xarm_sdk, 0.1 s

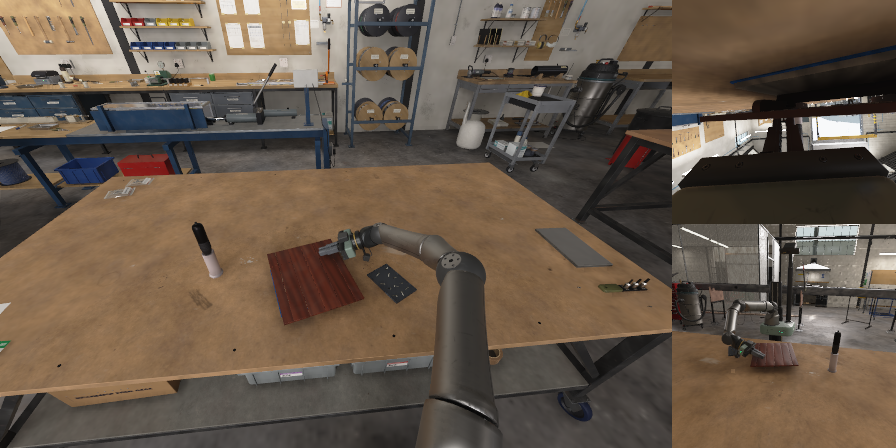R 716 127 812, 7 93 -36, -100 7 0, 6. Base. Camera 19 142 1454, 80 -7 -60, -9 -100 0
arm.set_servo_cartesian([715.6, 127.1, 812.3, -179.7, 68.6, -93.7])
arm.set_gripper_position(47)
base.move(0.0, 0.0, 0.0)

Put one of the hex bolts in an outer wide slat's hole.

arm.set_servo_cartesian([715.6, 126.9, 811.8, -179.6, 68.6, -93.7])
arm.set_gripper_position(3)
